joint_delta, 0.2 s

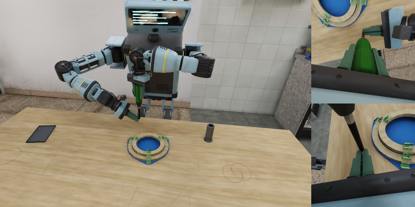R joints 104 52 -105 121 -73 22 -46, 397 -52 75, 0 83 -55, 100 0 -1, 2. L joints 126 8 -84 102 99 -95 67, 399 -38 228, -1 0 -100, -47 -88 1, 33. Torso joints 386. Base. Camera 1271 146 656, -88 -9 -47, -12 99 2

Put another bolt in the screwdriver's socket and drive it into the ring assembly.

R499502502501502500497498 L500500499500500501522467 B500500500
